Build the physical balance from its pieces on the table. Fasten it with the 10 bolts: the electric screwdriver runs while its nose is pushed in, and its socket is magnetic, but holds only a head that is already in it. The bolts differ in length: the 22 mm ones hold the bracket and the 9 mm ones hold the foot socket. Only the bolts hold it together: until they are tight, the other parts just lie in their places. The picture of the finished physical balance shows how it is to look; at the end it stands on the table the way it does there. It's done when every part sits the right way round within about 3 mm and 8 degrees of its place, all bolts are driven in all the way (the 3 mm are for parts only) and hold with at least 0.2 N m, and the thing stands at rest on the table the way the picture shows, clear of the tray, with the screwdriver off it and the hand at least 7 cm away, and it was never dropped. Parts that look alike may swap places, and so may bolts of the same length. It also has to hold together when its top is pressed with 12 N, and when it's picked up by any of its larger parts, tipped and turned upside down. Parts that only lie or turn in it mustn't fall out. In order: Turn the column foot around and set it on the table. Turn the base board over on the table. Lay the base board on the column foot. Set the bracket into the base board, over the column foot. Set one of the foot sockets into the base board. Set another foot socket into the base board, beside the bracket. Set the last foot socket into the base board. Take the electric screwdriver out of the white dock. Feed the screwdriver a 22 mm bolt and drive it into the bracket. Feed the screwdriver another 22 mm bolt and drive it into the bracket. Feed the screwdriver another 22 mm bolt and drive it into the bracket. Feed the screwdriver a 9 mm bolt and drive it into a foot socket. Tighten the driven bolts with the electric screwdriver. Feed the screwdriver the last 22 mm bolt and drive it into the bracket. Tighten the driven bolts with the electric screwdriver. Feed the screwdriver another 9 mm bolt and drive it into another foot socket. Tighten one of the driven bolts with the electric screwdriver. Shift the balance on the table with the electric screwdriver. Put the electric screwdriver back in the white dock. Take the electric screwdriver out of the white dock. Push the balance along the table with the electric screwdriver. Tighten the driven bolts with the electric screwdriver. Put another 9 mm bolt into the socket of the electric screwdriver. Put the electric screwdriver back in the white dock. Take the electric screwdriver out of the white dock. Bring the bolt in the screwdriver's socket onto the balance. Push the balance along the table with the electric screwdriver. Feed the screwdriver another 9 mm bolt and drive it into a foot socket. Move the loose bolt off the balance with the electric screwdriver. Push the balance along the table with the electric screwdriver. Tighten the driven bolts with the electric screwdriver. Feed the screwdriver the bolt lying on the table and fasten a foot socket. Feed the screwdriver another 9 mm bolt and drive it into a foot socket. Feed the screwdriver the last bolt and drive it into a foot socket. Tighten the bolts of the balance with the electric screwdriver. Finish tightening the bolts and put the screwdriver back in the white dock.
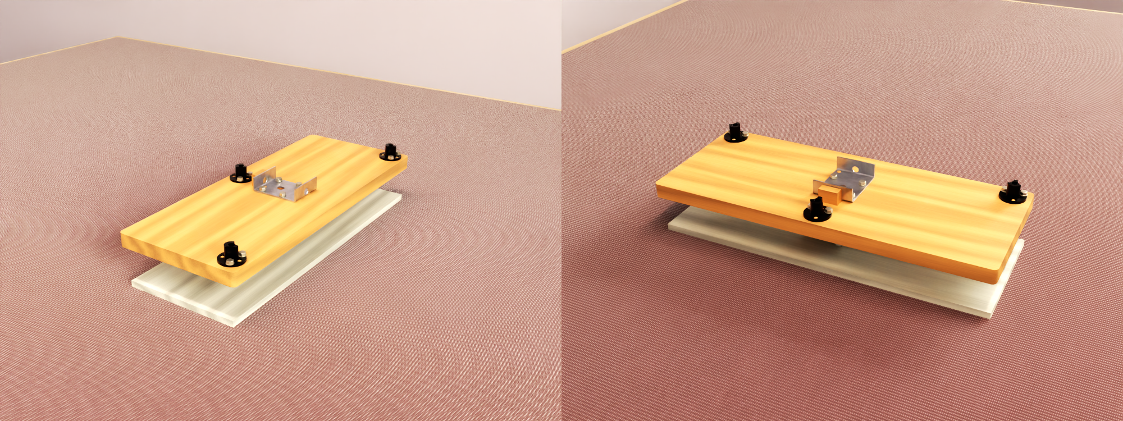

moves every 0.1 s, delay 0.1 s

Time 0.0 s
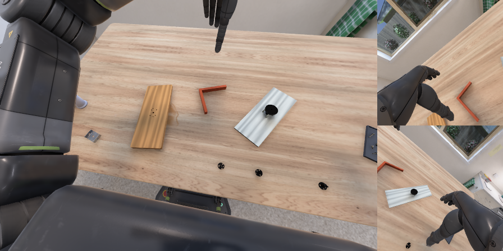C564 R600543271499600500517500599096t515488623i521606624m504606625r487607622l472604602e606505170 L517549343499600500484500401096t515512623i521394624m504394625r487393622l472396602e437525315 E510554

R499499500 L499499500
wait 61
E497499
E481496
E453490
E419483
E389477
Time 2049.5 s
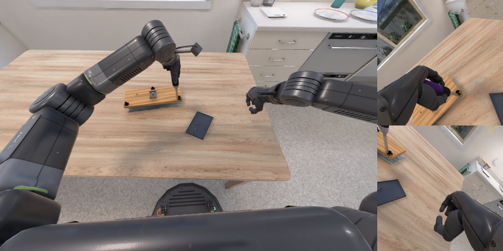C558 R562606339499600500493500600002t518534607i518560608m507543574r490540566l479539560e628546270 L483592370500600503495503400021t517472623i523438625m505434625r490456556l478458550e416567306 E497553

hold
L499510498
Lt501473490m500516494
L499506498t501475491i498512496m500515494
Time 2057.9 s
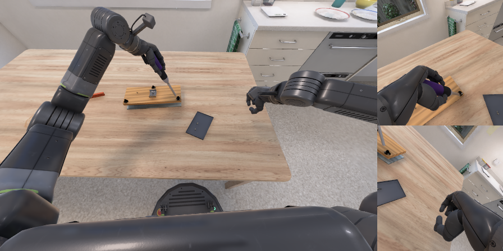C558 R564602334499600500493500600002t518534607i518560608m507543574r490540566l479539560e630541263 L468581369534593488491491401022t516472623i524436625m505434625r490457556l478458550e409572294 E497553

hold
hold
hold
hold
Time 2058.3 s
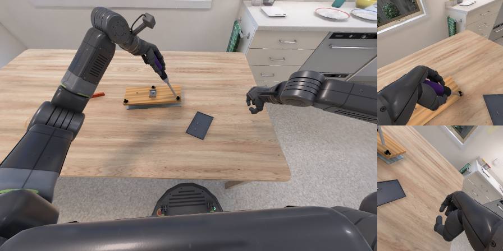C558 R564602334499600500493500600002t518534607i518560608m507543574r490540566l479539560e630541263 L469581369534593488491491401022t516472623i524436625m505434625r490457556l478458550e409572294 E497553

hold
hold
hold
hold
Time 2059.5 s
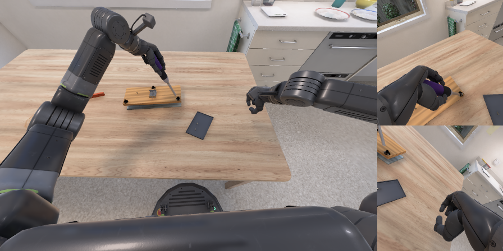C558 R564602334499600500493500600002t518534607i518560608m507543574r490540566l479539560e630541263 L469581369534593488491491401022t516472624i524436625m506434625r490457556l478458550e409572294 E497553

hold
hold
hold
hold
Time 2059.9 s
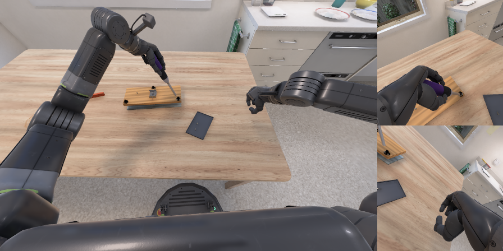C558 R564602334499600500493500600002t518534607i518560608m507543574r490540566l479539560e630541263 L469581369534593488491491401022t516472624i524436625m506434625r490457556l478458550e409572294 E497553

hold
hold
hold
hold
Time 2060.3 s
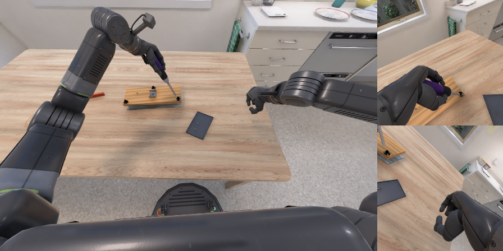C558 R564602334499600500493500600002t518534607i518560608m507543574r490540566l479539560e630541263 L469581369534593488491491401022t516472624i524436625m506434625r490457556l478458550e409572294 E497553

hold
hold
hold
hold
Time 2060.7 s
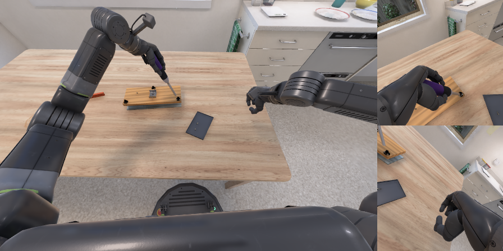C558 R564602334499600500493500600002t518534607i518560608m507543574r490540566l479539560e630541263 L469581369534593488491491401022t516472624i524436625m506434625r490457556l478458550e409572294 E497553

hold
hold
hold
Lt503479493
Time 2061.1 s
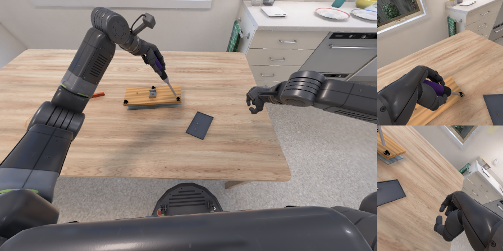C558 R564602334499600500493500600002t518534607i518560608m507543574r490540566l479539560e630541263 L469581369534593488491491401022t516472624i524436625m506434625r490457556l478458550e409572294 E497553

hold
hold
Lt502479493
L498496499
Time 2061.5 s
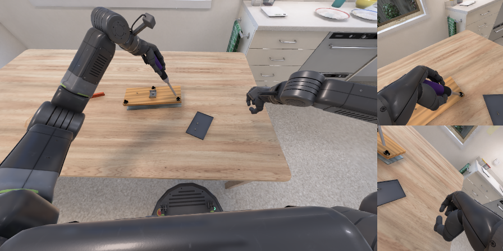C558 R564602334499600500493500600002t518534607i518560608m507543574r490540566l479539560e630541263 L469581369534593488491491401022t516473624i524436625m506434624r490457556l478458550e409572294 E497553

L497494499
L493491500500498502500
L489490502500496505500
L484490503500495508500
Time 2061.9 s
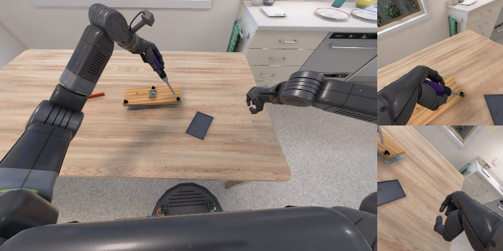C558 R564602334499600500493500600002t518534607i518560608m507543574r490540566l479539560e630541263 L467579369532594489493491401022t516473624i524436625m506434624r490457556l478458550e408571294 E497553

L481491503500494511500
L478493504501492512500
L477496505501492513500
L475497506500492513500
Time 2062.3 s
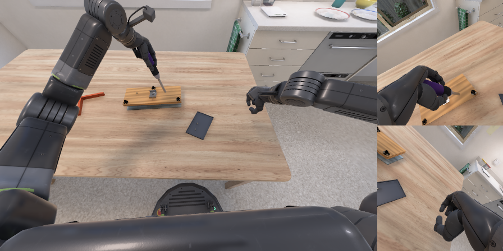C558 R564602334499600500493500600002t518534607i518560608m507543574r490540566l479539560e630541263 L458577372517598492505491401022t516473624i524436625m506434624r490457556l478458550e408565296 E497553

L476496506500492512500
L479496506500493511500
L483497505500494510500
L488498503500496507500
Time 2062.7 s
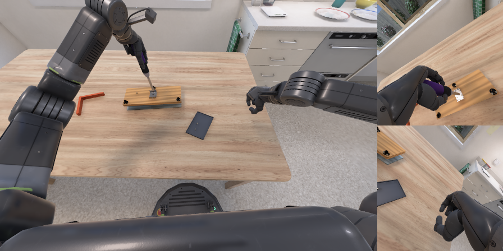C558 R564602334499600500493500600002t518534607i518560608m507543574r490540566l479539560e630541263 L449576374503600492515492402022t516473624i524436625m506434624r490457556l478458550e408561297 E497553

L492498501500497504500
hold
hold
hold
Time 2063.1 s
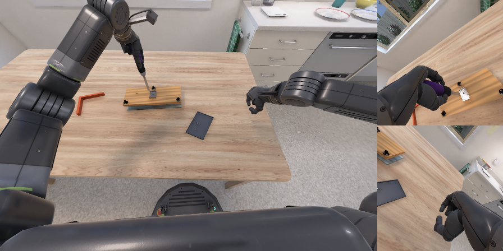C558 R564602334499600500493500600002t518534607i518560608m507543574r490540566l479539560e630541263 L447576375498600492519493402022t516473624i524436625m506434624r490457556l478458550e408560297 E497553

hold
Lt501479493
hold
hold
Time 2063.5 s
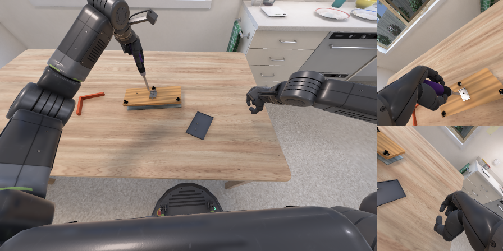C558 R564602334499600500493500600002t518534607i518560608m507543574r490540566l479539560e630541263 L447576375498600492519493402022t516473624i524436625m506434624r490457556l478458550e408560297 E497553

hold
hold
hold
hold
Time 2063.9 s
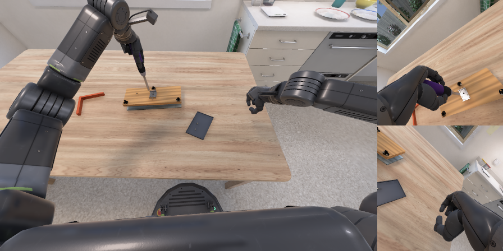C558 R564602334499600500493500600002t518534607i518560608m507543574r490540566l479539560e630541263 L447577375498600492519493402022t516473624i524436625m506434624r490457556l478458550e409560297 E497553

hold
hold
hold
hold
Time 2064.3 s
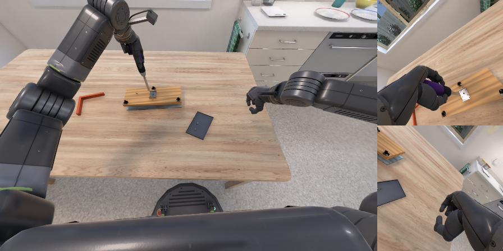C558 R564602334499600500493500600002t518534607i518560608m507543574r490540566l479539560e630541263 L447577375498600492519493402022t516473624i524436625m506434624r490457556l478458550e409560297 E497553

hold
hold
hold
hold
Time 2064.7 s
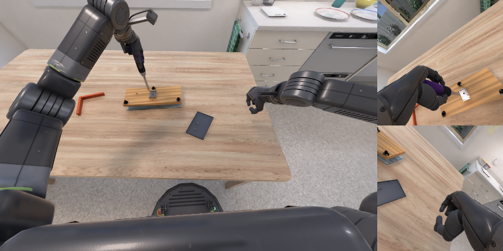C558 R564602334499600500493500600002t518534607i518560608m507543574r490540566l479539560e630541263 L447577375498600492519493402022t516473624i524436625m506434624r490457556l478458550e409560297 E497553

hold
hold
hold
hold
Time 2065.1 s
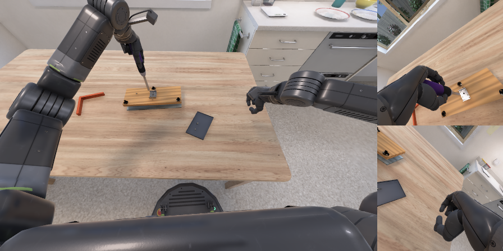C558 R564602334499600500493500600002t518534607i518560608m507543574r490540566l479539560e630541263 L447576375498600492519493402022t516473624i524436625m506434624r490457556l478458550e408560297 E497553

hold
hold
hold
hold
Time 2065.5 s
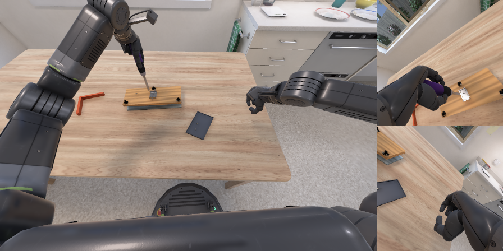C558 R564602334499600500493500600002t518534607i518560608m507543574r490540566l479539560e630541263 L447576375498600492519493402022t516473624i524436625m506434624r490457556l478458550e408560297 E497553

hold
hold
hold
hold
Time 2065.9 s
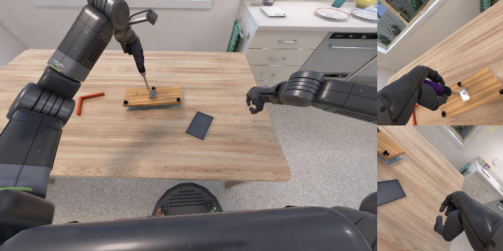C558 R564602334499600500493500600002t518534607i518560608m507543574r490540566l479539560e630541263 L447577375498600492519493402022t516473624i524436625m506434624r490457556l478458550e408560297 E497553

hold
hold
hold
hold
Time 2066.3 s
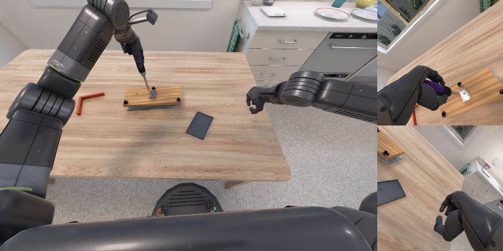C558 R564602334499600500493500600002t518534607i518560608m507543574r490540566l479539560e630541263 L447577375498600492519493402022t516473624i524436625m506434624r490457556l478458550e408560297 E497553

hold
hold
hold
hold
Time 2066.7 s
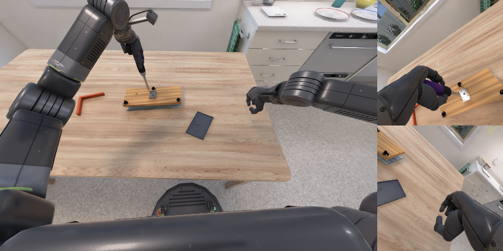C558 R564602334499600500493500600002t518534607i518560608m507543574r490540566l479539560e630541263 L447576375498600492519493402022t516473624i524436625m506434624r490457556l478458550e408560297 E497553

hold
hold
hold
hold
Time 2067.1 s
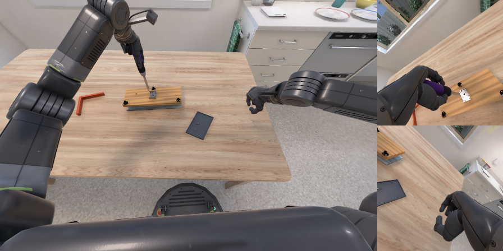C558 R564602334499600500493500600002t518534607i518560608m507543574r490540566l479539560e630541263 L447577375498600492519493402022t516473624i524436625m506434624r490457556l478458550e408560297 E497553

hold
hold
hold
hold
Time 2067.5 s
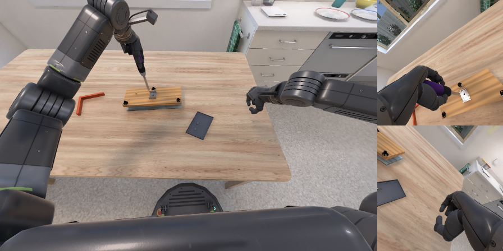C558 R564602334499600500493500600002t518534607i518560608m507543574r490540566l479539560e630541263 L447576375498600492519493402022t516473624i524436625m506434624r490457556l478458550e408560297 E497553

hold
hold
hold
hold
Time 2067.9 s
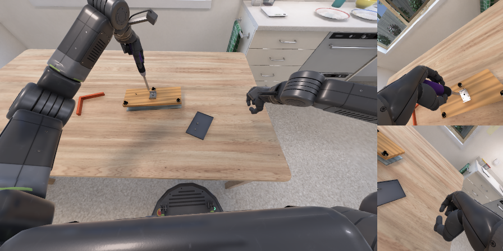C558 R564602334499600500493500600002t518534607i518560608m507543574r490540566l479539560e630541263 L447577375498600492519493402022t516473624i524436625m506434624r490457556l478458550e408560297 E497553

hold
hold
hold
hold
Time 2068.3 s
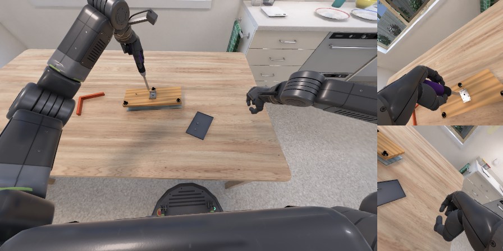C558 R564602334499600500493500600002t518534607i518560608m507543574r490540566l479539560e630541263 L447576375498600492519493402022t516473624i524436625m506434624r490457556l478458550e408560297 E497553

hold
hold
hold
hold
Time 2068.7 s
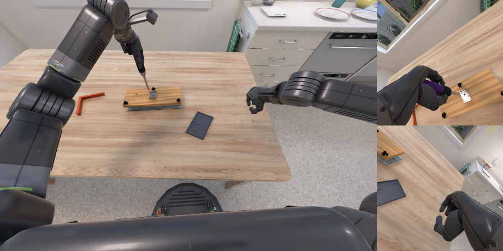C558 R564602334499600500493500600002t518534607i518560608m507543574r490540566l479539560e630541263 L447577375498600492519493402022t516473624i524436625m506434624r490457556l478458550e408560297 E497553

hold
hold
hold
hold
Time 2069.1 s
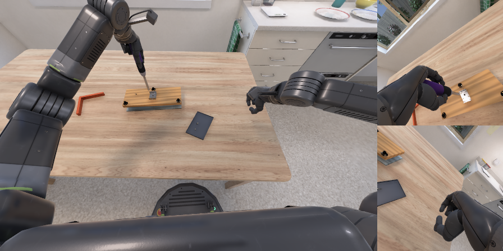C558 R564602334499600500493500600002t518534607i518560608m507543574r490540566l479539560e630541263 L447576375498600492519493402022t516473624i524436625m506434624r490457556l478458550e408560297 E497553

hold
hold
hold
hold
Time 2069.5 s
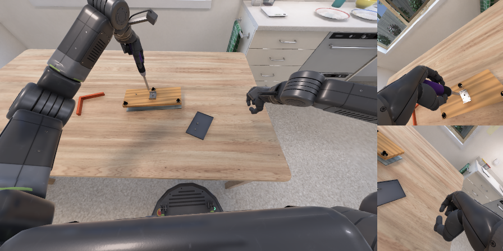C558 R564602334499600500493500600002t518534607i518560608m507543574r490540566l479539560e630541263 L447577375498600492519493402022t516473624i524436625m506434624r490457556l478458550e408560297 E497553

hold
hold
hold
hold
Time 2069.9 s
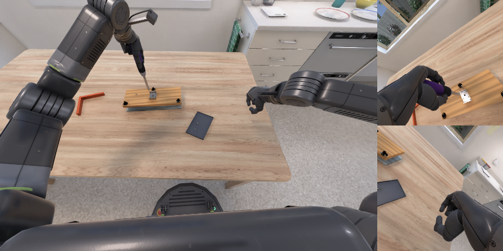C558 R564602334499600500493500600002t518534607i518560608m507543574r490540566l479539560e630541263 L447576375498600492519493402022t516473624i524436625m506434624r490457556l478458550e408560297 E497553

hold
hold
L497498500
L493498501
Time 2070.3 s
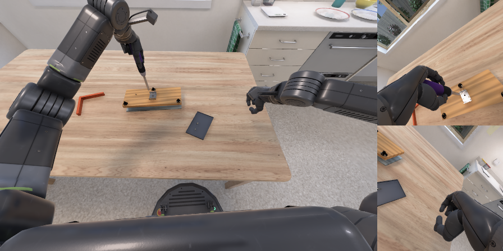C558 R564602334499600500493500600002t518534607i518560608m507543574r490540566l479539560e630541263 L447577375498600492519493402022t516473624i524436625m506434624r490457556l478458550e408560297 E497553

L485499503
L476500505e489497495
L469501506501500501500
L467501508
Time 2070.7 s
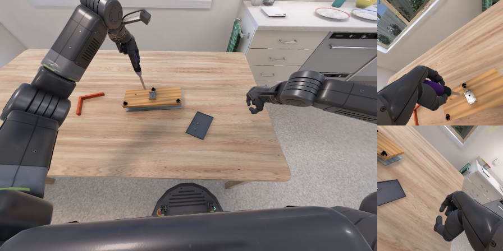C558 R565601335499600500494500600002t518534607i518560608m507543574r490540566l479539560e631541264 L442577379498600492519493402022t516473624i524436625m506434624r490457556l478458550e407559299 E497553

L470501508
L473503506
L479505504
L487508502
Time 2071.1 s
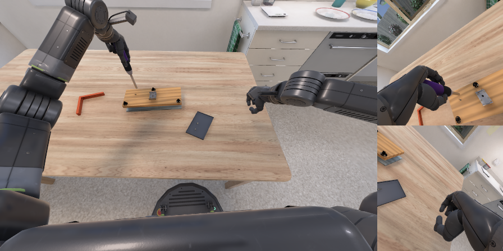C558 R564601334499600500493500600002t518534607i518560608m507543574r490540566l479539560e630541263 L428579380498600493519493402022t516473624i524436625m506434624r490457556l478458550e402559294 E497553

L494508501
L499506500
L500502499
hold
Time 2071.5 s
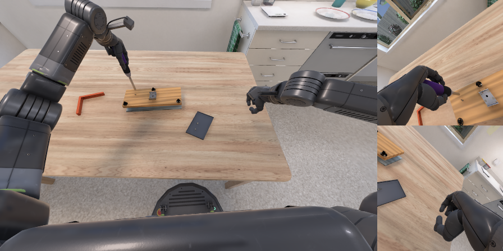C558 R564601334499600500493500600002t518534607i518560608m507543574r490540566l479539560e630541263 L426582381498600493519493402022t516473624i524436625m506434624r490457556l478458550e401561293 E497553

hold
hold
hold
hold
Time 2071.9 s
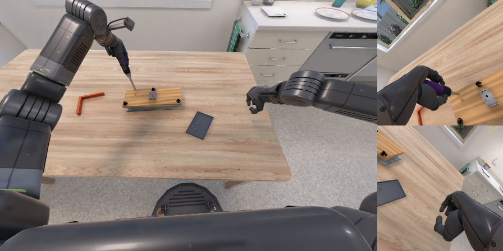C558 R564601334499600500493500600002t518534607i518560608m507543574r490540566l479539560e630541263 L426582381498600493519493402022t516473624i524436625m506434624r490457556l478458550e401561293 E497553

L500498499
hold
hold
hold
